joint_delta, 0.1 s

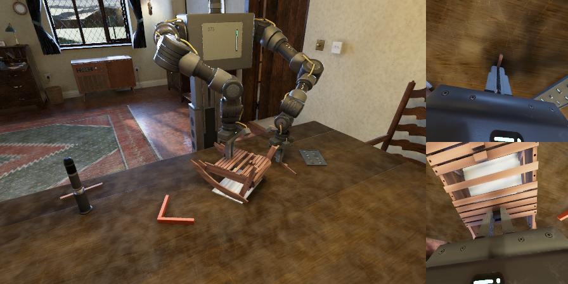R joints 86 16 -119 89 -60 -3 -50, 519 -153 140, 0 0 -100, 54 -84 0, 17. L joints 63 16 -103 76 -63 -20 147, 481 145 15, 0 0 -100, 1 100 0, 4. Torso joints 855. Base. Camera 1287 -552 657, -81 34 -47, 40 92 -2

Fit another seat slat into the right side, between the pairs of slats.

R499500500501501499501514 L500500500499500500500496 B500500500
